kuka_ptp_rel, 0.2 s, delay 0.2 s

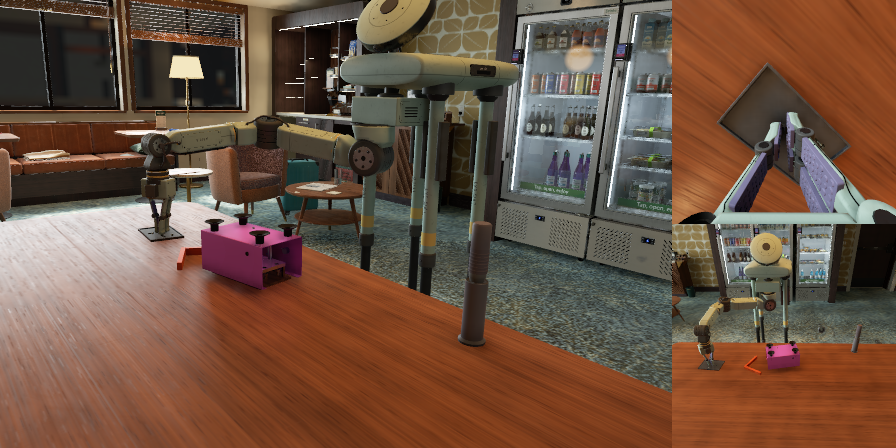R joints 68 100 -100 70 -78 84 143, 753 -343 20, 0 0 -100, -62 78 0, 7. Torso joints 581. Base. Camera 1302 1182 419, -61 -76 -24, -78 62 2

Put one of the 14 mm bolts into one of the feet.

PTP_REL {A1 0.21, A2 1.11, A3 0.78, A4 1.51, A5 0.66, A6 0.76, A7 0.08}
GRIP(6.3)
